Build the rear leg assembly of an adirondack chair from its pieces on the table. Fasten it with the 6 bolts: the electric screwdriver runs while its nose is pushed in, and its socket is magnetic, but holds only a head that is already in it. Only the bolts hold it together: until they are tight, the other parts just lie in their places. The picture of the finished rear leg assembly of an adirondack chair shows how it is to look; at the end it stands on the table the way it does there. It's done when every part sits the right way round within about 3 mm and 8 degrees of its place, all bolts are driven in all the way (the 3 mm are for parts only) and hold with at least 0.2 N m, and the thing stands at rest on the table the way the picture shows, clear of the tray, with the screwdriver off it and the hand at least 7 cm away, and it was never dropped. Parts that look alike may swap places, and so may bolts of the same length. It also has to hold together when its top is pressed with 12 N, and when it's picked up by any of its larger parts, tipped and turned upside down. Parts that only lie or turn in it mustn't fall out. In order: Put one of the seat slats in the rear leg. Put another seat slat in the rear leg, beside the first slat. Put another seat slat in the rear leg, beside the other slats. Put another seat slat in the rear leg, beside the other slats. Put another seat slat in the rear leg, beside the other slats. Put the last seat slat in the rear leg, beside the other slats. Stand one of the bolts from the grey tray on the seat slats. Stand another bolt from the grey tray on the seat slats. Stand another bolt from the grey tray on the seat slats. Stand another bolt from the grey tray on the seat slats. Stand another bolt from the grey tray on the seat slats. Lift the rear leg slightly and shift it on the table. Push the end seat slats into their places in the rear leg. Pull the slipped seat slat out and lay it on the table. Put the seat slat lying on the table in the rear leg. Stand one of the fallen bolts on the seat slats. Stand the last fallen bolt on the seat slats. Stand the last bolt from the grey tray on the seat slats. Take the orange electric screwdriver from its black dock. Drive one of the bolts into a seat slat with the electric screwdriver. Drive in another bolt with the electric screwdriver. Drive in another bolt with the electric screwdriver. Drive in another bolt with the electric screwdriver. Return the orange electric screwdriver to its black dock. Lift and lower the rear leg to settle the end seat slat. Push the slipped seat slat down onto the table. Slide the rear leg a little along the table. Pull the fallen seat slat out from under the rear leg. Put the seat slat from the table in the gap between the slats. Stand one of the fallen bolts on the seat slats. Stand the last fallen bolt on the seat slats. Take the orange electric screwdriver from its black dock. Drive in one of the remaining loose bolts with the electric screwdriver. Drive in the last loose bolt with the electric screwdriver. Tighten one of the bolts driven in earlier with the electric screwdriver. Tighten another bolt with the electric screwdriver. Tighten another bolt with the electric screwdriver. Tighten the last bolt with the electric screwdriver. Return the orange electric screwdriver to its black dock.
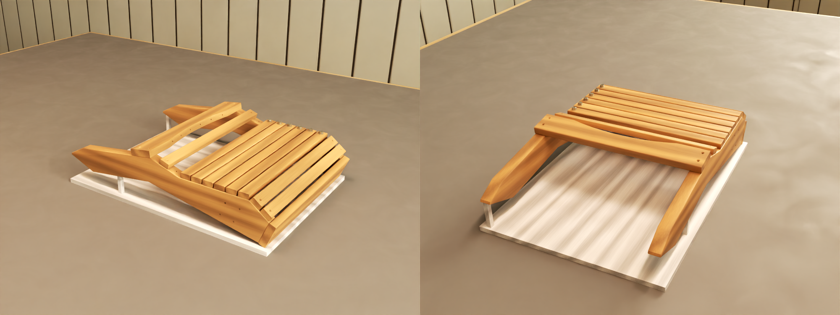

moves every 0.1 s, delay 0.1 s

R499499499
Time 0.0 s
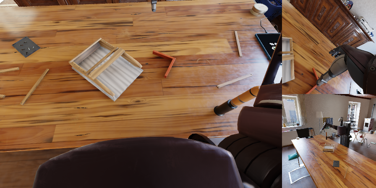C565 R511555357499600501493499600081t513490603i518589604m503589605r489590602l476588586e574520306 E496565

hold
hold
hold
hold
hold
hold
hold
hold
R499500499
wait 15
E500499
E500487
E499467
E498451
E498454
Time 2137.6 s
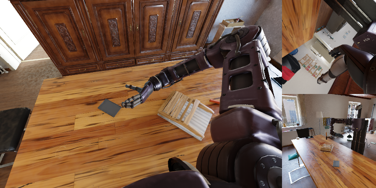C554 R487606327401508508493516401080t513493604i518586605m504586605r490586602l477584588e569547321 E476553

hold
hold
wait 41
R497499498500500502500
R493497497501500504500
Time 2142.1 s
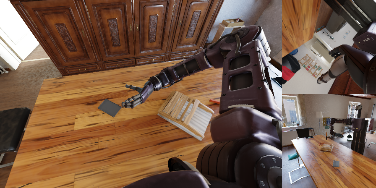C554 R487606327401508508493516401080t513493604i518586605m504586605r490586602l477584588e569547321 E476553

R487494495501500508500
R481491493502501512500
R477488492502503517500
R474485492502505521500e492519503
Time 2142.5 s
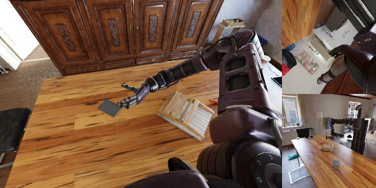C554 R481603325400496509491517402080t513493604i518586605m504586605r490586602l477584588e568550322 E476553

R472482492502507524500
R471480493503509526500
R471478496503514528500
R474477500502519529500
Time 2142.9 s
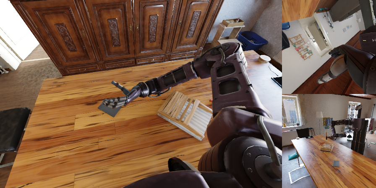C554 R471595323409464518476514404080t513493604i518586605m504586605r490586602l477584588e564559323 E476553

R479478504501524529500
R484480510499530527500
R491484516498536524500
R499491523496542520500e496549481
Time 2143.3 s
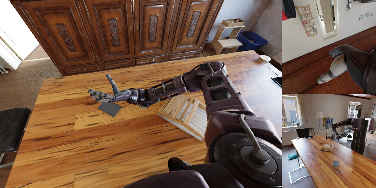C554 R464586327439434544442499418080t513493604i518586605m504586605r490586602l477584588e560574321 E476553

R509500528493546514500e498551475
R518511531489549507500e500551469
R527523532486550500500e502548465
R536535530483551493500e504546460
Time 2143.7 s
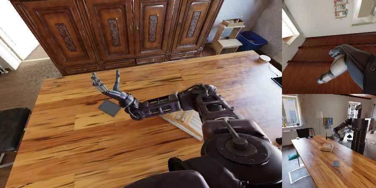C554 R470587339487434574407481468080t513493604i518586605m503586605r490586602l477584588e559593313 E476553

R544547527479549485500e506543456
R550556520475546479500e509539452
R557564512471542474500e511535448
R561569502468536470500e512529446
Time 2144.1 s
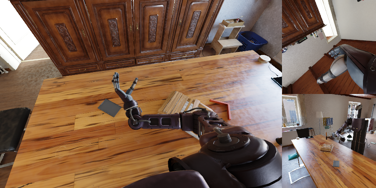C554 R489606349528455585406503533080t513493604i518586605m503586605r490586602l477584588e561609297 E476553

R564571492465530469500e513523445
R565570482464524469500e514518445
R565567474463519470500e514513445
R564562468463514471500e514507447
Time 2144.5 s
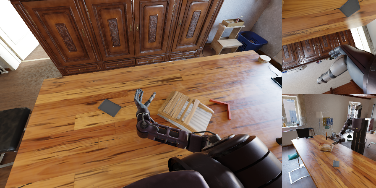C554 R514633346547478585436558550080t513493604i518586605m503586605r490586602l477584588e566618276 E476553

R562555463464510474500e513503450
R558548460466507478500e513499454
R554541459468504482500e512497457
R548534461472502485500e511494462
